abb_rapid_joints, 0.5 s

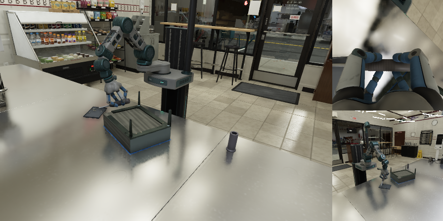R joints 13 -11 39 106 -18 52 -66, 526 24 821, -31 20 -93, 25 96 13, 44, tips 0 -32 155, 31 0 154, 0 31 154, -31 0 154. Torso joints 584. Base. Camera 1423 970 1358, -76 -50 -41, -57 82 5
MoveAbsJ [13.1,-10.8,39.3,105.9,-18.4,52.3,-66.0], vmax, fine, tool0;
g_MoveTo 44.4;
Set_thumb [0.0,-32.4,154.9];
Set_index [31.1,0.0,154.4];
Set_middle [0.0,31.1,154.4];
Set_ring [-30.8,0.0,154.1];
Set_torso [583.6];
Set_base [0.0,0.0,0.0];

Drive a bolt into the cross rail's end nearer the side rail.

MoveAbsJ [13.9,-10.1,40.6,103.2,-18.5,54.0,-67.1], vmax, fine, tool0;
g_MoveTo 29.8;
Set_thumb [1.0,-21.4,150.9];
Set_index [0.1,7.0,137.4];
Set_middle [11.0,3.1,139.4];
Set_ring [-11.8,8.0,145.1];
